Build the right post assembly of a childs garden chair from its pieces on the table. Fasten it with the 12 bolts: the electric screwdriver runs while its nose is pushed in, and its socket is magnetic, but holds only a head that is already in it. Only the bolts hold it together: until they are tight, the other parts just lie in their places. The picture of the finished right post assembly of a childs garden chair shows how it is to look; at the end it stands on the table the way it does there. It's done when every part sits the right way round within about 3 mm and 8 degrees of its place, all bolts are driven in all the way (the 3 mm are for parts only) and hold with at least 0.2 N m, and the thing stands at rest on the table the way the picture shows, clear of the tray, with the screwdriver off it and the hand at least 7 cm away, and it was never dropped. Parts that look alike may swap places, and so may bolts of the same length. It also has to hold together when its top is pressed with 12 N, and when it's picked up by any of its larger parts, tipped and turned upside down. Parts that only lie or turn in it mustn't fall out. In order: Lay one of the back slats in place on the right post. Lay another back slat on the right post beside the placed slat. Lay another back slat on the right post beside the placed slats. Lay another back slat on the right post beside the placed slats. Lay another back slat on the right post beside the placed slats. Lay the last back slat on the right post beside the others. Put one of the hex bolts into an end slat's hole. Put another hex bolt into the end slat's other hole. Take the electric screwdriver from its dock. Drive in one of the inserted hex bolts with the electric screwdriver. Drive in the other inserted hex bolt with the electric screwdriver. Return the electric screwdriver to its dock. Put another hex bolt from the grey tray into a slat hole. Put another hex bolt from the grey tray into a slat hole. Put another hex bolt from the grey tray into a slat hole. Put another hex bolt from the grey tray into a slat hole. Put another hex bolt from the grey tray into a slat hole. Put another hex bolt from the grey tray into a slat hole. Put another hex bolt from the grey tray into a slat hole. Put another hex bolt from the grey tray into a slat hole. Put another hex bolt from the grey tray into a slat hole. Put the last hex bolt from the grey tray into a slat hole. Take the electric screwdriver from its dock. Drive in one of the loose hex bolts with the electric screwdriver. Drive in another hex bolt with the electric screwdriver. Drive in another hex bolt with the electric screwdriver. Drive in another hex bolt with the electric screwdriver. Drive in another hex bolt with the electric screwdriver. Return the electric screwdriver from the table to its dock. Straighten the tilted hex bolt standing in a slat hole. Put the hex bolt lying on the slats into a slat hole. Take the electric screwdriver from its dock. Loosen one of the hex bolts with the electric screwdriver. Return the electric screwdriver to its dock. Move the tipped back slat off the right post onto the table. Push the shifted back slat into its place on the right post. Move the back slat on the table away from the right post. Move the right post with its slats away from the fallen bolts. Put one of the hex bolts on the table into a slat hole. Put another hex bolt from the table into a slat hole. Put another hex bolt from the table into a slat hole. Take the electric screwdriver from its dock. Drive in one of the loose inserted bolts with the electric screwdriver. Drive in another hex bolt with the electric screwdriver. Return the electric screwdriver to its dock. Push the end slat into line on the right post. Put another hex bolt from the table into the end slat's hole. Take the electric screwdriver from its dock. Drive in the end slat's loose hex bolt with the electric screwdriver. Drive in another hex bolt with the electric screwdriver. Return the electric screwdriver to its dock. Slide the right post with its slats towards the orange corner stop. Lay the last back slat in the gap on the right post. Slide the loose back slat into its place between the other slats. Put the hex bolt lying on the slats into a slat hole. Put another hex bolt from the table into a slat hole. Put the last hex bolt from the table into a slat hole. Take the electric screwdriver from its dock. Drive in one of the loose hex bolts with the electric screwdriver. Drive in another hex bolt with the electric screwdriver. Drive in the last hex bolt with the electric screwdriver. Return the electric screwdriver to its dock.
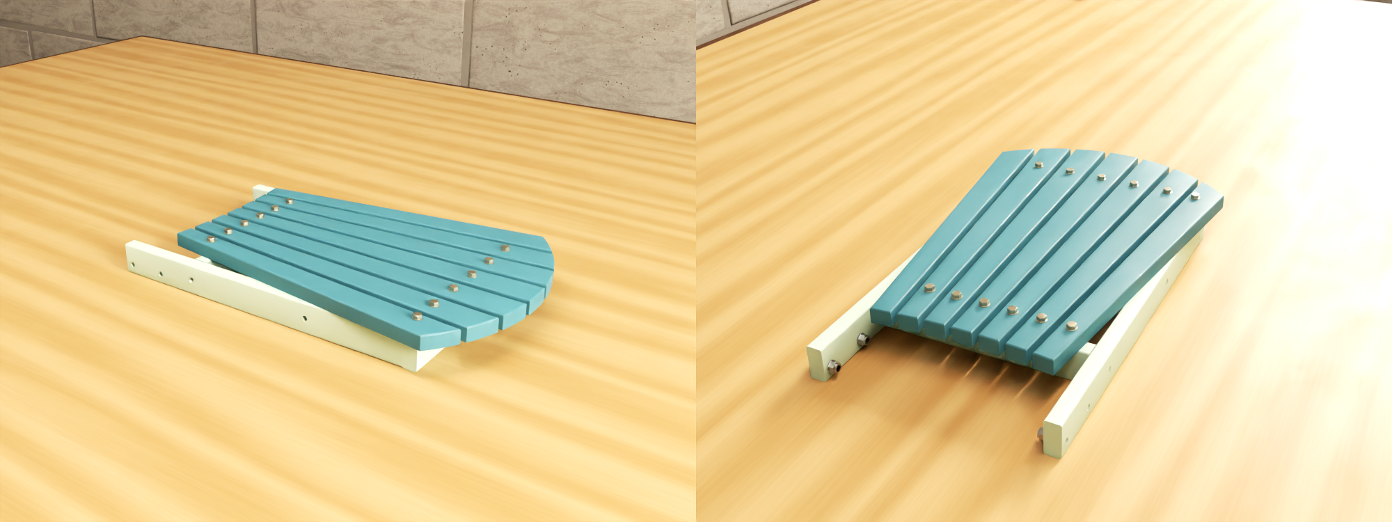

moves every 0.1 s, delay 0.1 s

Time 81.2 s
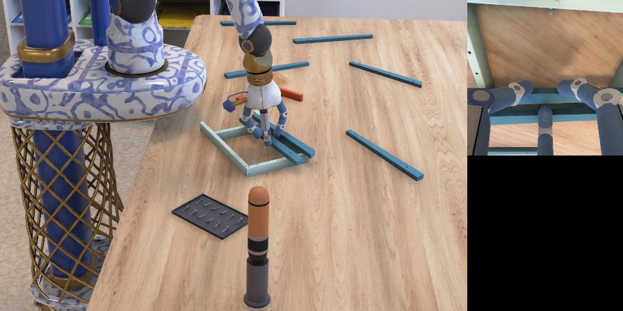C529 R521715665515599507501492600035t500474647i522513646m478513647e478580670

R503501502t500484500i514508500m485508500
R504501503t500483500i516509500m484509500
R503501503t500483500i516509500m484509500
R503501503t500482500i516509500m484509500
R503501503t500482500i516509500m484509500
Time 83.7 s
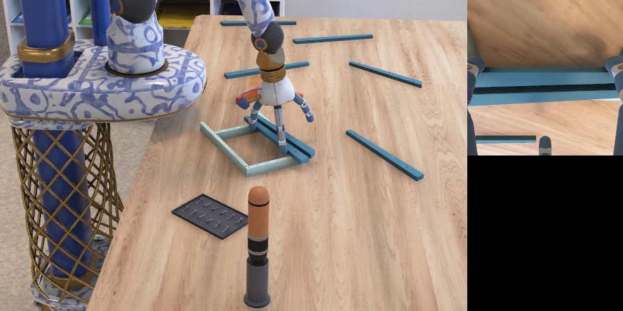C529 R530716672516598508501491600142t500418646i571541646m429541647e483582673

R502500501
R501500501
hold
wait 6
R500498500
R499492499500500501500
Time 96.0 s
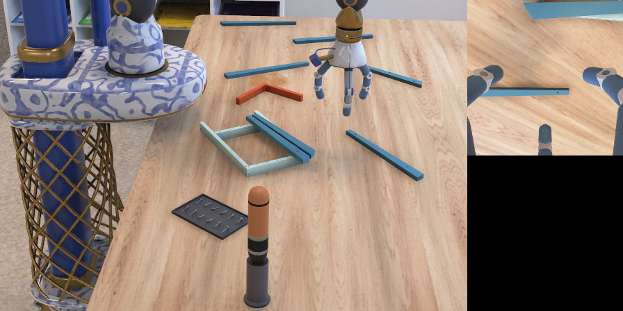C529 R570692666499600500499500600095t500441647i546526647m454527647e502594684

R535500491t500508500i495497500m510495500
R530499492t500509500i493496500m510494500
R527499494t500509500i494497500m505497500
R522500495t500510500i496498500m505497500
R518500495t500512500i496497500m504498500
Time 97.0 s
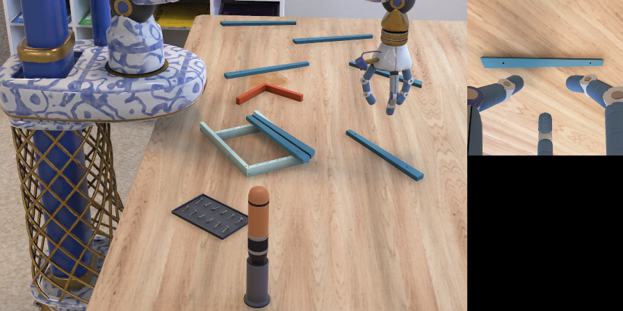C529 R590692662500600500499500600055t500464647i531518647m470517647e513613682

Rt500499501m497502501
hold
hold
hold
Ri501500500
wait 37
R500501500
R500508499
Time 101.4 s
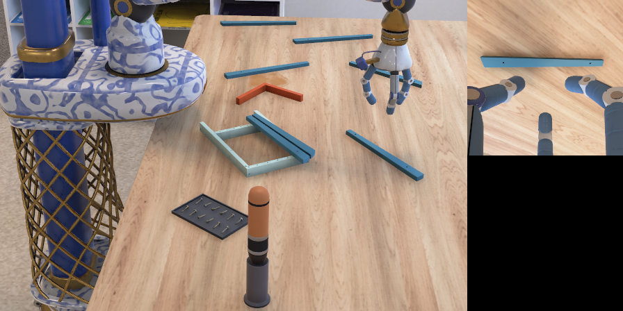C529 R590692662500600500498500600054t500465647i530517646m470518647e513613682

R499517498500501499500
R498527497
R498533496500502499500
R498536496
R498535497500501499500
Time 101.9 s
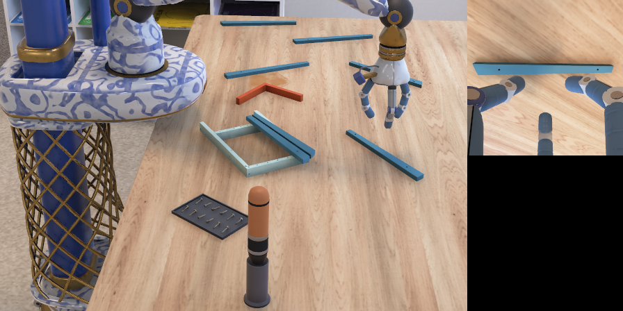C529 R590705661501600500501500600054t500465647i530517646m470518647e514618680

R498532498
R499528499
R500524499
R500520499
R500515499
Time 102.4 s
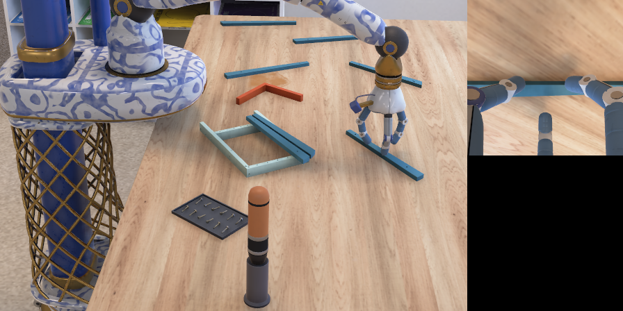C529 R589719660501600500501500600054t500465647i530517646m470518647e516624679

R500511500
R500506500
hold
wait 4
Rt500505500i497498501m504497500
Rt500510500i492495501m509494500
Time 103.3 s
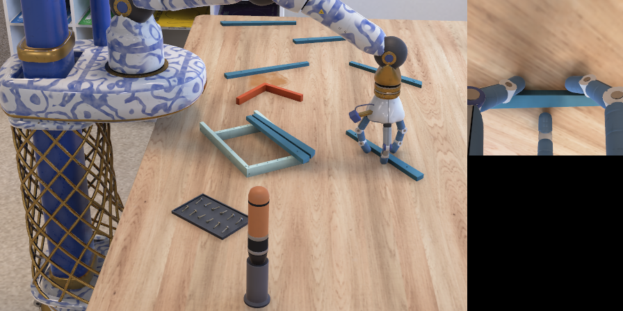C529 R589723659501600500501500600054t500465647i530518646m470518647e517627679

Rt500513500i490494500m511493500
Rt500512500i489493500m511494500
Rt500506500i489494500m505497500
Rt500504500i495497500
Rt500502499i498499499m503498499
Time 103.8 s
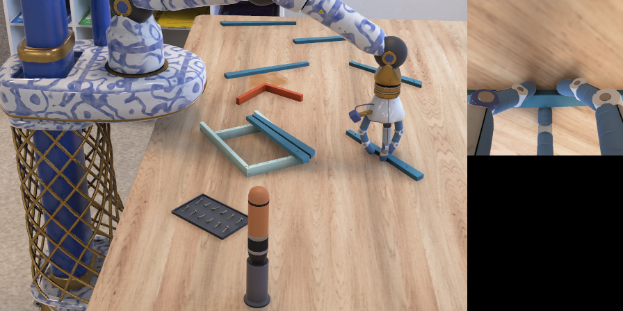C529 R589723659501600500501500600027t500479647i519511647m481511648e517627679

Rt500505498i495498497m507496497
hold
hold
Ri498499499
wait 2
Ri498500500
Ri498501500
Rm506495497
hold
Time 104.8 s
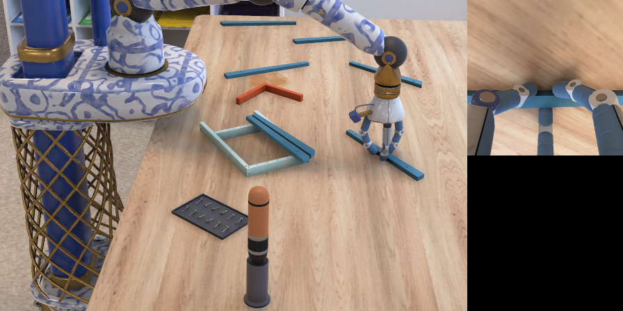C529 R589723659501600500501500600024t500480647i517509646m482511647e517627679

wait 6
R500500501i497501499
R500499501
R500497500
R498493500i498501500
R495487501
R491478501
R487470501
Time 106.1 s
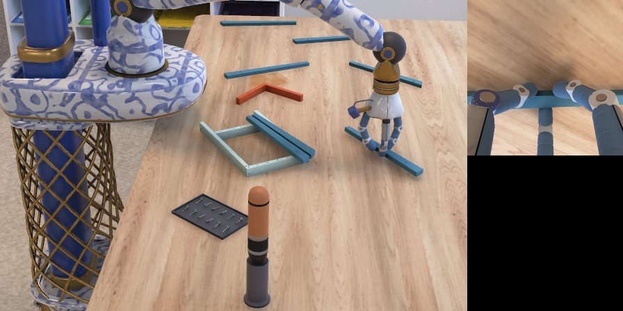C529 R587718660501600500501500600024t500481647i517509646m482511647e515621679

R478465502
R466466503m506494497
R456473503501501501500e473450505
R450484504
R446493505500501501500
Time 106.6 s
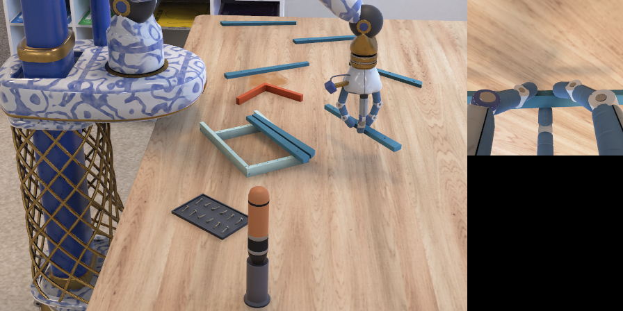C529 R569704660502600500502500600024t500481647i517509646m482511647e503597680

R444498505500501501500
R445499506500501502500
R446499505500501502500
R448499505500501502500
R451500504
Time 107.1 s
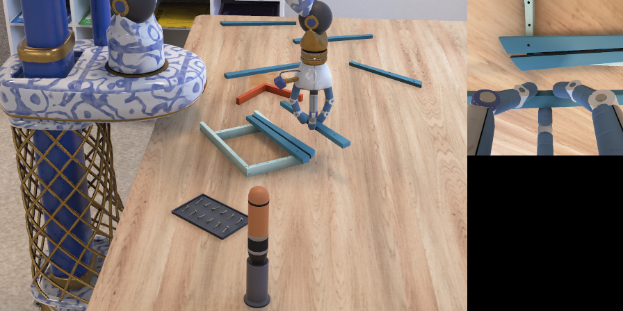C529 R541704662501600499504501600024t500481647i517509646m481511647e488582681

R456501504500501501500
R461501504
R466502504i498502499
R470503504m506495497
R477505503
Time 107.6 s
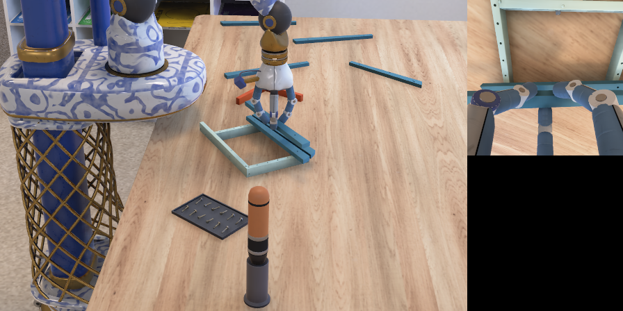C529 R523704662501600499504501600024t500481647i517509646m481511647e480576682

R484508502i498499499m507496497
R491508501501501501500
R496504500
R499501500500500501500m506495498
hold
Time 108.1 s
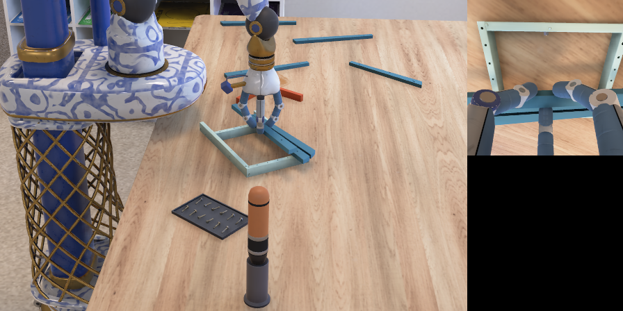C529 R516707663500600500505500600024t500481646i518509645m482511647e478575681

Ri496501500
R500499500i496501499
Rm506495497
hold
Ri498501499
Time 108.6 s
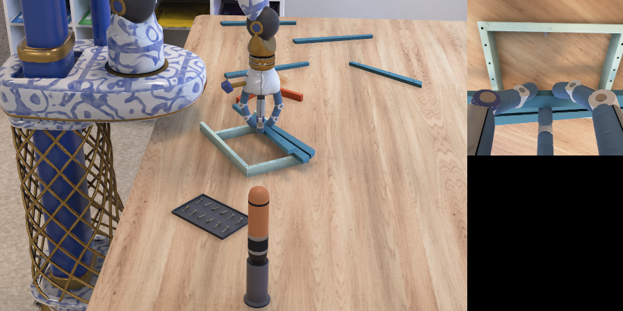C529 R516707663499600500505500600024t500481646i517509645m481511647e478575681

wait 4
Ri497501500
hold
hold
Rm506495497
hold
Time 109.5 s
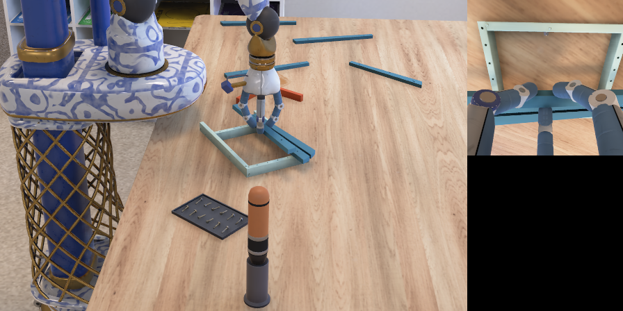C529 R516707663499600500505500600024t500481646i517509646m481511647e478575681

hold
R500501500i497501499
R500508500
R500517500
R500521499
R500519499
R500514500
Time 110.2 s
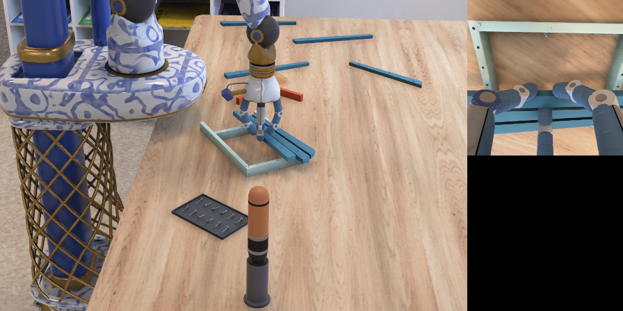C529 R517714663499600500505500600024t500481646i517509646m481511647e483580678

R500510500
R500505500
R500502500500501499500
Rt500502499i498498499m505498498
hold
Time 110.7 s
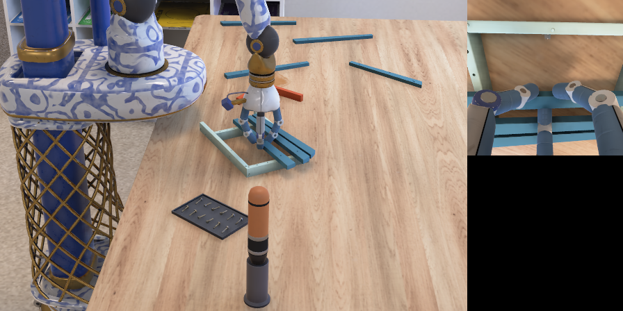C529 R516718663500600500505500600020t500483646i516509645m484509646e485582677

Ri498499499
hold
Ri498501500
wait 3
Rm504497499
hold
hold
Rm504497498
hold
Rt500501500m503498499
Rt500501500i499500500m501500500
Rt500499500i501500500m499500500
Rt500498500i502501500m499501500
Rt500497500i502502500m498501500
Rt500497500i503502500m498501500
Rt500496500i503502500m497502500
Rm497502500
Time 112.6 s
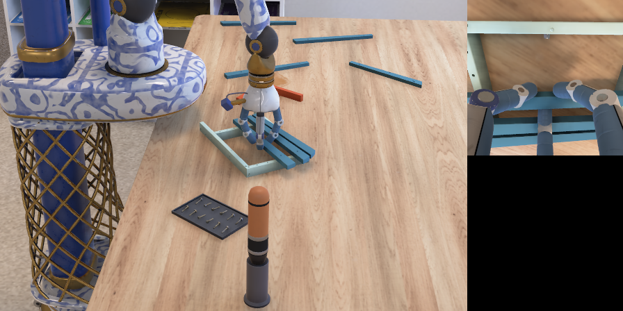C529 R516718663500600500506500600025t500480646i518510645m482510647e485582677

Rt500497501i502502501
hold
Ri501501501
Rt500499500
R499499500500499499500
R499496500502499495500
R498493500504500491500
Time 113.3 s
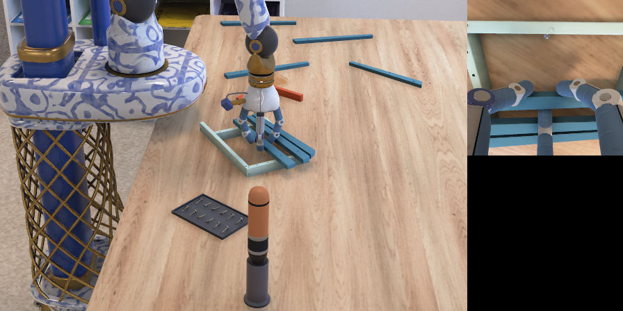C529 R516718663501600500505500600032t500476647i521512646m479512647e485582677

R496494499506500488500i501500500
R496496499506500489500t500496500i504502500m497502500
R498497499503500493500t500491500i508505500m492505500
R500499501501500497500t500486500i512507500m488507500
R502500502t500484500i515509500m485509500
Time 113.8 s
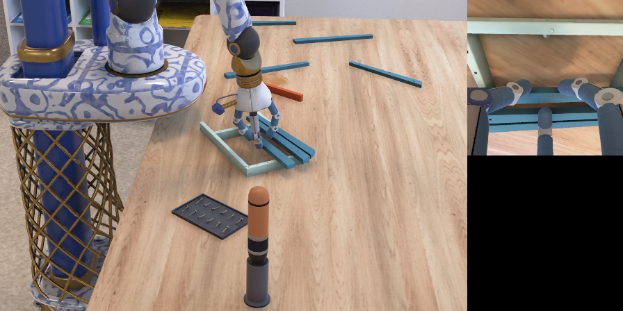C529 R516715662516598508504492600040t500471647i524514647m476514647e473580666

R503501502t500483500i516509500m484509500
R504501503t500482500i516510500m484509500
R504501503t500482500i516510500m484509500
R503500503t500482500i516509500m484509500
R503500503t500484500i516509500m484509500
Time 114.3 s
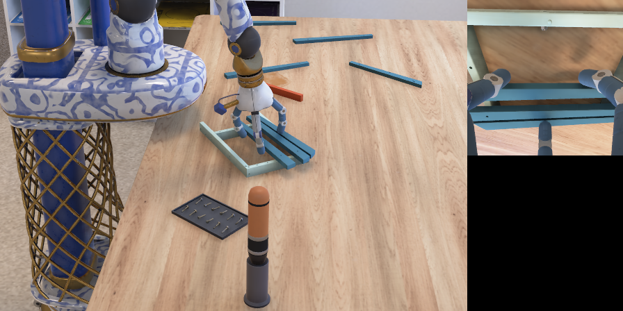C529 R517716664517598508504491600099t500441647i549529647m451529647e474580667

R504501503t500483499i516509499m484509499
R504501502t500485500i514508499m486508499
R503501502t500491500
R503500503t500496500i504502500
R504500503
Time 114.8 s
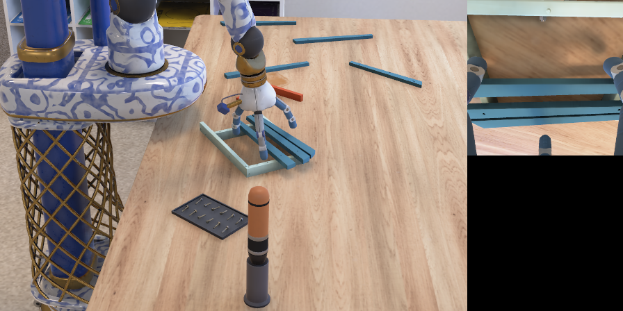C529 R519716665517598508504491600142t500419647i571541646m429541646e475581667

R504499503
R503499503
R503499503
hold
R502500501
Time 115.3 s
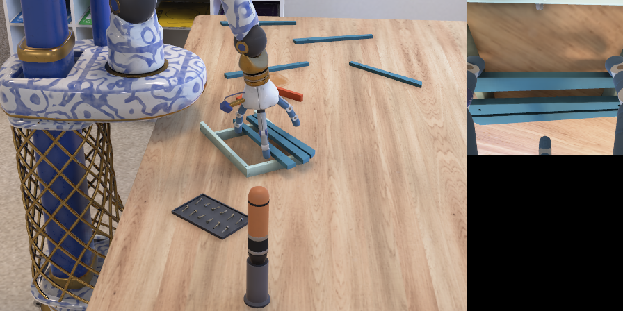C529 R521716667517598508504491600142t500418647i571541647m429541646e476581668

R503500501
R504500502
R506500503
R507500503
R507499503
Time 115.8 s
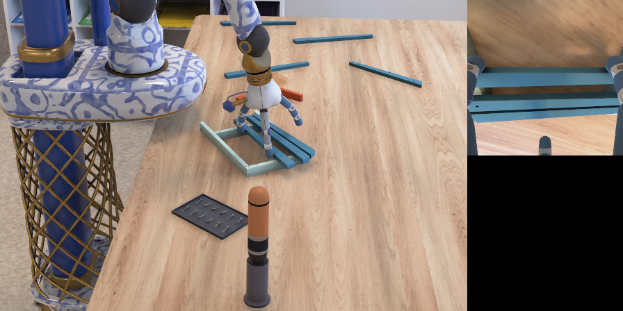C529 R522716668517598508504491600142t500418647i571541647m429541646e478581669

R506499503
R506500503
R505500503
R504500502
hold
